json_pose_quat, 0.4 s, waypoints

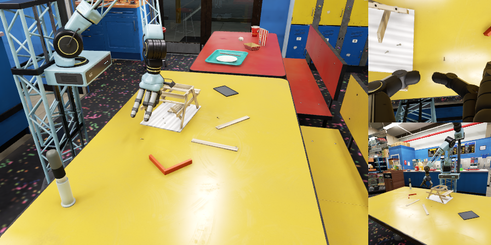R 504 -175 136, -12 -4 -99, -17 -98 6, 21, tips 0 -30 158, 30 119 162, 0 15 160, -30 125 157. Base. Camera 826 -1326 729, -12 86 -49, 99 14 -1
{"arm": {"position": [0.504, -0.175, 0.136], "rotation": [0.027, 0.994, -0.088, -0.057], "gripper": 0.021, "thumb": [0.000, -0.030, 0.158], "index": [0.030, 0.119, 0.162], "middle": [0.000, 0.015, 0.160], "ring": [-0.030, 0.125, 0.157]}, "base": [0.000, 0.000, 0.000]}

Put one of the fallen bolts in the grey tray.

{"arm": {"position": [0.484, -0.202, 0.106], "rotation": [0.026, 0.993, -0.087, -0.069], "gripper": 0.007, "thumb": [0.000, -0.016, 0.158], "index": [0.030, 0.124, 0.156], "middle": [0.000, 0.012, 0.160]}}
